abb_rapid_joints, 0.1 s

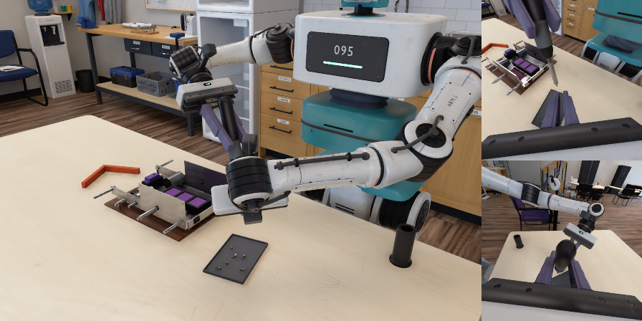R joints 58 64 -54 122 107 -48 -29, 433 -77 269, 22 83 -52, 97 -26 0, 30. L joints 70 6 -64 45 106 -103 88, 457 -17 135, -57 -47 -67, -71 69 11, 9. Torso joints 348. Base. Camera 990 442 577, -67 -61 -42, -67 74 -1
T_ROB_R: MoveAbsJ [57.8,64.4,-54.3,122.4,107.2,-48.0,-29.0], vmax, fine, tool0;
T_ROB_R: g_MoveTo 29.7;
T_ROB_L: MoveAbsJ [69.7,6.3,-64.2,44.8,106.2,-102.9,88.3], vmax, fine, tool0;
T_ROB_L: g_MoveTo 9.2;
Set_torso [348.2];
Set_base [0.0,0.0,0.0];

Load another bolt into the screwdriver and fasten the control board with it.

T_ROB_R: MoveAbsJ [57.5,68.7,-52.4,121.5,110.4,-51.0,-30.9], vmax, fine, tool0;
T_ROB_R: g_MoveTo 0.0;
T_ROB_L: MoveAbsJ [70.0,5.7,-64.3,44.4,104.0,-102.4,77.8], vmax, fine, tool0;
T_ROB_L: g_MoveTo 9.6;
Set_base [-0.2,0.0,0.0];
